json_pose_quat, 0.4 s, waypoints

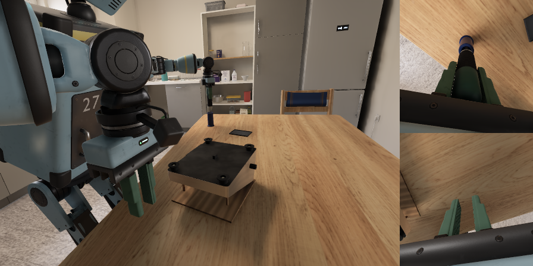R 396 -306 217, 0 0 -100, -18 -98 0, 20. L 262 733 199, 0 0 -100, 50 -87 -1, 32. Base. Camera 566 -530 419, -27 90 -34, 96 27 -7
{"right": {"position": [0.396, -0.306, 0.217], "rotation": [0.002, -0.996, 0.090, 0.001], "gripper": 0.020}, "left": {"position": [0.262, 0.733, 0.199], "rotation": [0.003, -0.966, -0.257, 0.001], "gripper": 0.032}, "base": [0.000, 0.000, 0.000]}

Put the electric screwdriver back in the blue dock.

{"right": {"position": [0.395, -0.306, 0.216]}, "left": {"position": [0.262, 0.733, 0.190], "gripper": 0.023}}
